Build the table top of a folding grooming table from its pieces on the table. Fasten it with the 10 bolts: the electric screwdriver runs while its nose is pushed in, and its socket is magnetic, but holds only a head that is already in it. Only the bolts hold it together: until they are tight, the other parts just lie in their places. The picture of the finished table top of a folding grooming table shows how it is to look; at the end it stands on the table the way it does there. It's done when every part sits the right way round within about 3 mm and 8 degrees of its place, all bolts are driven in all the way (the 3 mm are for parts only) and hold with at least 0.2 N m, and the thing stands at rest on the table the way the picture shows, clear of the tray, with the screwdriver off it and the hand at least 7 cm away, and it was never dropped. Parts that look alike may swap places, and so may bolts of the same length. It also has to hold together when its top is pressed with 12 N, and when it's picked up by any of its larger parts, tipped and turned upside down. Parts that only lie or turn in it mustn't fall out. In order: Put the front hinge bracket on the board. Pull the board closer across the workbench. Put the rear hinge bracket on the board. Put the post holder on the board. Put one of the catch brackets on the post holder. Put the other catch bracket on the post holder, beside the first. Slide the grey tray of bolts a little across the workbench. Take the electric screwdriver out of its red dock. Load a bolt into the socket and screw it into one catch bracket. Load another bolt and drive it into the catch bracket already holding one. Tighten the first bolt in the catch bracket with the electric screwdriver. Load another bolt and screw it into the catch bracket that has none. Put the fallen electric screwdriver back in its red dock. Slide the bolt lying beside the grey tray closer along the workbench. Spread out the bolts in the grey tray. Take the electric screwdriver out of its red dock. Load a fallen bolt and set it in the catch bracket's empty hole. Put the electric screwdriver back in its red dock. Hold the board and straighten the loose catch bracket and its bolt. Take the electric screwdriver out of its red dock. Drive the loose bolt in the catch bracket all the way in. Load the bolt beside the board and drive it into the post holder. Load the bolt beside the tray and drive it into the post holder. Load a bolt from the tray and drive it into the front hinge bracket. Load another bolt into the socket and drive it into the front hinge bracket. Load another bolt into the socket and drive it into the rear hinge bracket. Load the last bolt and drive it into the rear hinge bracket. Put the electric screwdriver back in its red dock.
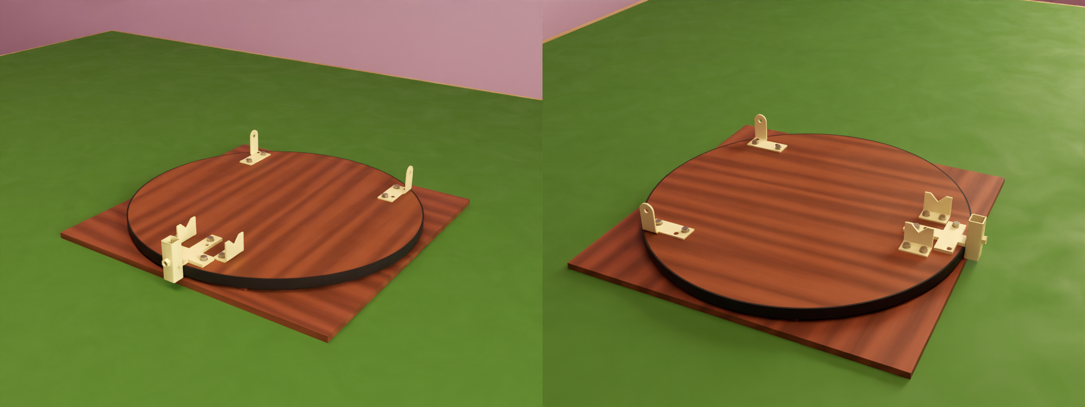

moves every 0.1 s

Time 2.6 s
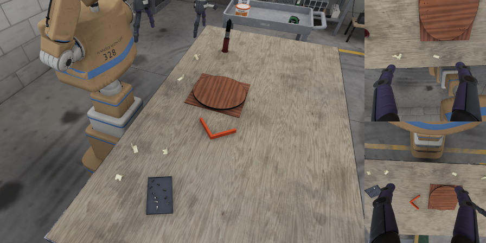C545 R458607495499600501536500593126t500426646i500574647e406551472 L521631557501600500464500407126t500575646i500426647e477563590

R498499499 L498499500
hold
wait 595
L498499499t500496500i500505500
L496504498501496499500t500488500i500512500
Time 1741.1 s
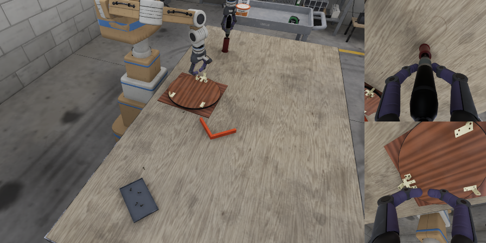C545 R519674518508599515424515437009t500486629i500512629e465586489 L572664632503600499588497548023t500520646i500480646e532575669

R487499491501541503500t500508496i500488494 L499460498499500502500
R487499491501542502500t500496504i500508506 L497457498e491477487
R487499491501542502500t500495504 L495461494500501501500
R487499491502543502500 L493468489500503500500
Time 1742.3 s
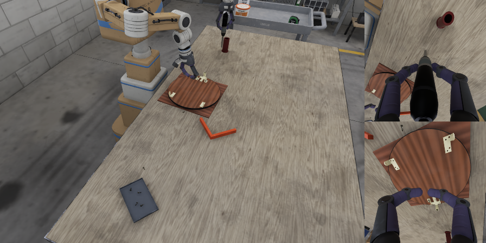C545 R508673508517599503433509574009t500487630i500512630e452590477 L559649599500600498597500523023t500520646i500480646e525568644

L486510472499507500500
L489506481499505500500
L493502490499503500500
R499498502
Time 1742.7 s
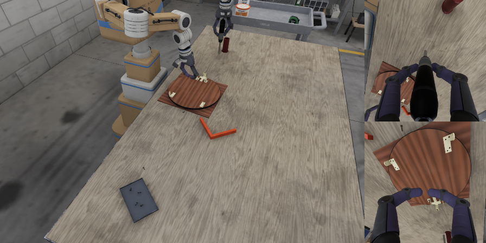C545 R508674508517599503433509574009t500487630i500512630e452590477 L555653589500600498599501515023t500520646i500480646e522571635

hold
hold
Li500535482
hold
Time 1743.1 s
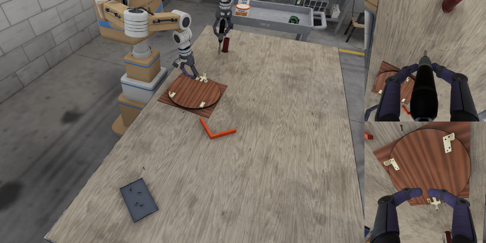C545 R508674508517599503433509574009t500487630i500512630e452590477 L555653589500600498599501515023t500520646i500480646e522571635

B500495500
B500484500
B500472501
B500460501
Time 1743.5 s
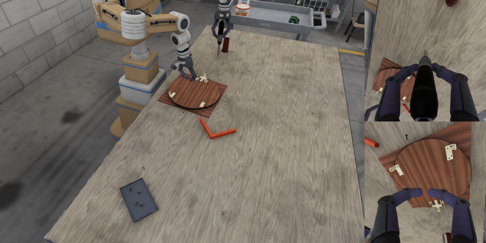C545 R505673500517599503433509574009t500487630i500512630e450590471 L552653582500600497599501515023t500520646i500480646e520571629

L497498498 B500450500
B500444500
Lt500476490 B500439501
B500438501
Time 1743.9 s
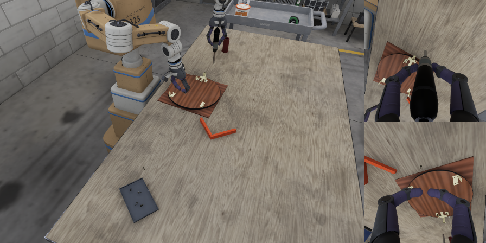C545 R496674477517599503433509574009t500487630i500512630e442590449 L543653558500600497599501515023t500520646i500480646e511571608

B500438501
B500445501
Lt500476489 B500453500
L500499505500500500500 B500462500
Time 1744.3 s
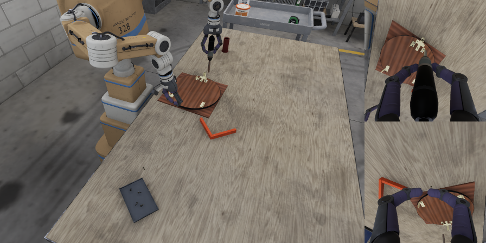C545 R488674455517599504433509574009t500487630i500512630e433590426 L535653536500600498599500516023t500520646i500480646e503571585

L499498504 B500475500
B500488500
hold
hold
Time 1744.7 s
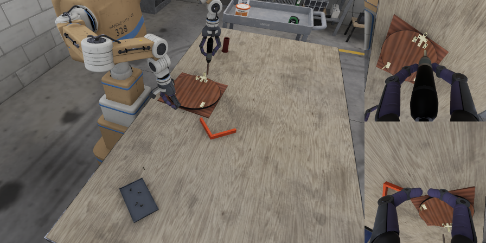C545 R487673451517599503433509574009t500487630i500512630e431590420 L533653533500600498599501516023t500520646i500480646e500571579

hold
hold
hold
hold
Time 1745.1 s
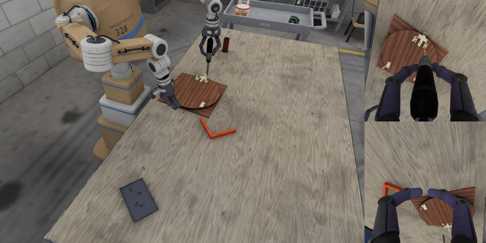C545 R486674451517599504433509574009t500487630i500512630e431590420 L533653532500600498599500516023t500520646i500480646e500571578

hold
hold
hold
hold
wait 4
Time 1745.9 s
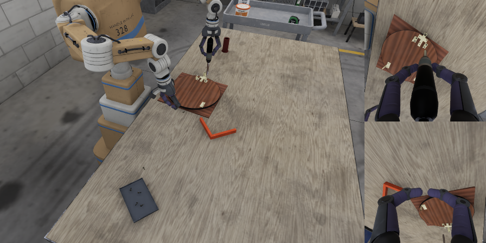C545 R487674451517599503433509574009t500487630i500512630e431590420 L533653532500600498599500516023t500520646i500480646e500571578

R498498501 L498503501
R497497499 L496514499
R497497498 L496518499
L497510501
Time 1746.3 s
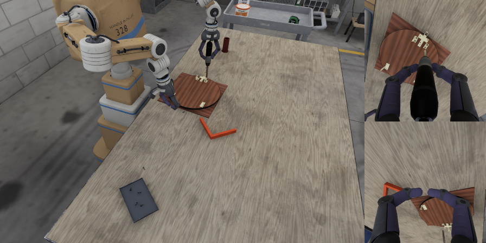C545 R486673450517599503433509574009t500487630i500512630e430590419 L532658531500600498599501515023t500520646i500480646e501574578

hold
Li500535481
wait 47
Lt500477490
hold
hold
hold
hold
hold
hold
hold
hold
hold
hold
hold
hold
hold
hold
hold
hold
hold
hold
hold
hold
hold
hold
hold
hold
hold
hold
hold
hold
hold
hold
hold
hold
hold
hold
hold
hold
hold
L499499502
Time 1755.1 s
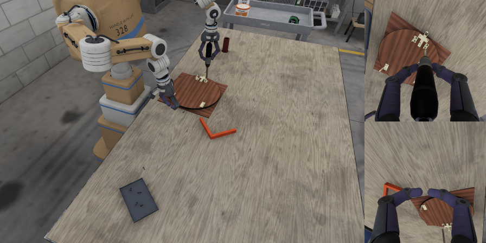C545 R486673450517599503433509574009t500487630i500512630e430590419 L532659531500600498599500516023t500520646i500480646e501575578

L499502505
L498506508
L498506507
L499505504
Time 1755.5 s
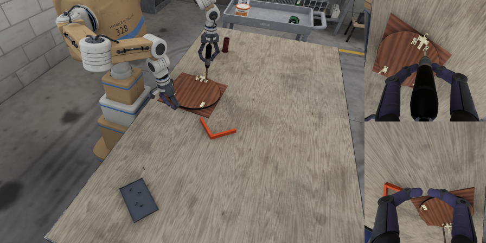C545 R486673450517599503433509574009t500487630i500512630e430590419 L532662533500600498599500515023t500520646i500480646e502576580

L499504502
L498503502
L498502502
L498501502
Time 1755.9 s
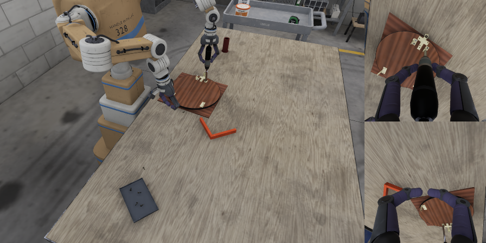C545 R486673450517599503433509574009t500487630i500512630e430590419 L532664533500600498599500516023t500520646i500480646e503577580

L498501502
hold
L499499501
hold
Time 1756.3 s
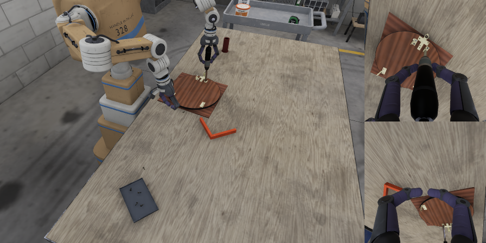C545 R486673450517599503433509574009t500487630i500512630e430590419 L532665533500600498599501516023t500520646i500480646e503578580

hold
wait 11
L499499502
L499500502
L499501501
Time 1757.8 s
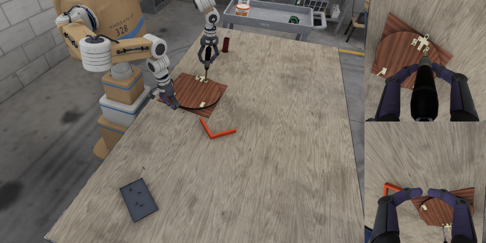C545 R486673450517599503433509574009t500487630i500512630e430590419 L532665533500600498599501516023t500520646i500480646e503578580

L499501501
L499502502
L499502502
L499502502
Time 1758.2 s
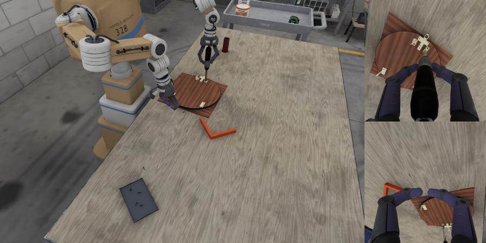C545 R486673450517599503433509574009t500487630i500512630e430590419 L532665533500600498599501516023t500520646i500480646e503578580

L499503502
hold
L499503502
hold
L500503501
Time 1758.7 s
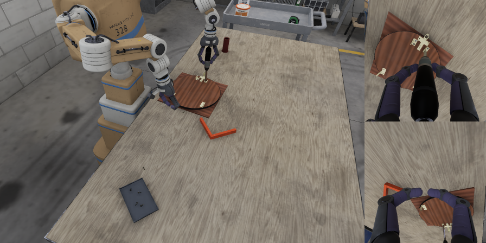C545 R486673450517599503433509574009t500487630i500512630e430590419 L532666533500600498599501516023t500520646i500480646e503579580

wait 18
Li500535480
hold
hold
Li500535481
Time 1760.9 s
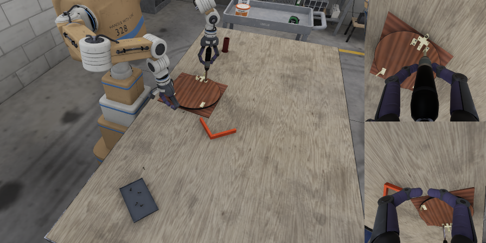C545 R486673450517599503433509574009t500487630i500512630e430590419 L532666533499600498599501516023t500520646i500480646e503579579

hold
hold
hold
hold
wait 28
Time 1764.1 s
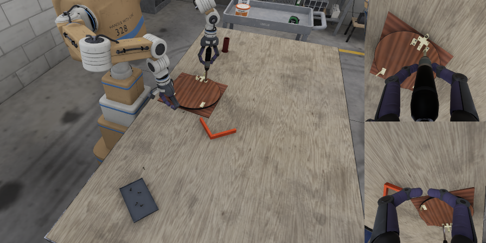C545 R486673450517599503433509574009t500487630i500512630e430590419 L532666533499600498599501516023t500520646i500480646e503579579

hold
hold
hold
hold
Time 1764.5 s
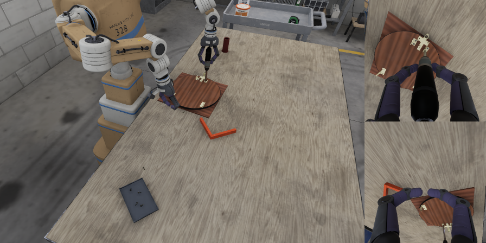C545 R486673450517599503433509574009t500487630i500512630e430590419 L532666533499600498599501516023t500520646i500480646e503579579

L499503502
L498503503
hold
hold
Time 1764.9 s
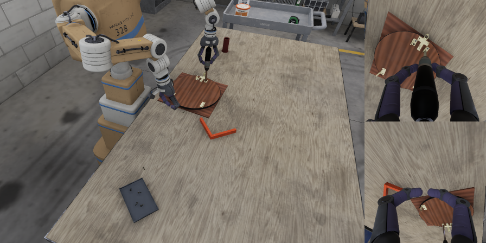C545 R486673450517599503433509574009t500487630i500512630e430590419 L532666533500600498599501516023t500520646i500480646e503579580

hold
L498503503
hold
hold
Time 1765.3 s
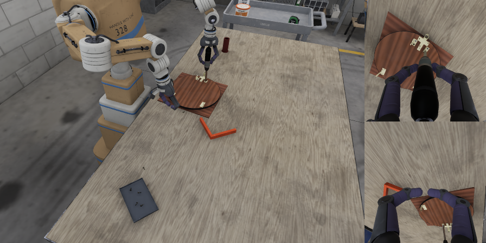C545 R486673450517599503433509574009t500487630i500512630e430590419 L532666534500600498599500516023t500520646i500480646e504579581

hold
L498503502
L498503501
hold
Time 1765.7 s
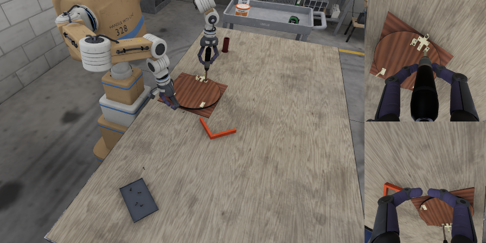C545 R486673450517599503433509574009t500487630i500512630e430590419 L532666533500600498599500516023t500520646i500480646e503579580

hold
L499502502
hold
hold
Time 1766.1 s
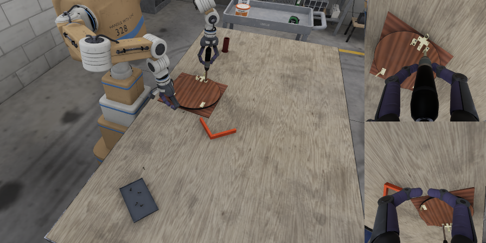C545 R486673450517599503433509574009t500487630i500512630e430590419 L532666533500600498599500516023t500520646i500480646e503579580

hold
hold
hold
hold
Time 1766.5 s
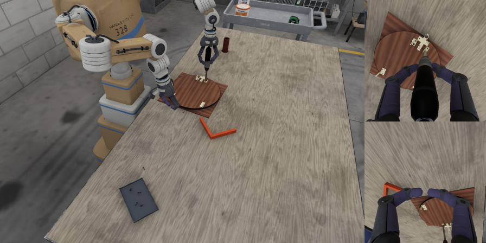C545 R486673450517599503433509574009t500487630i500512630e430590419 L532666533500600498599500516023t500520646i500480646e503579580

hold
hold
hold
hold
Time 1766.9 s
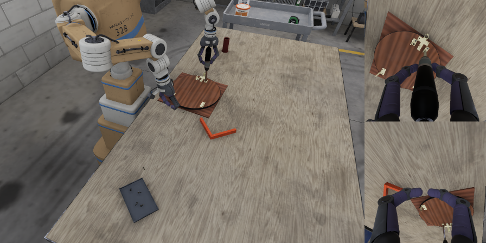C545 R486673450517599503433509574009t500487630i500512630e430590419 L532666533500600498599500516023t500520646i500480646e503579580

hold
hold
hold
hold
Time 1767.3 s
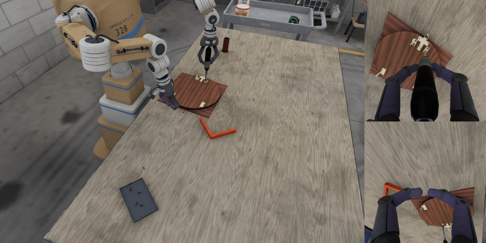C545 R486673450517599503433509574009t500487630i500512630e430590419 L532666533500600498599500516023t500520646i500480646e503579580

hold
hold
hold
hold
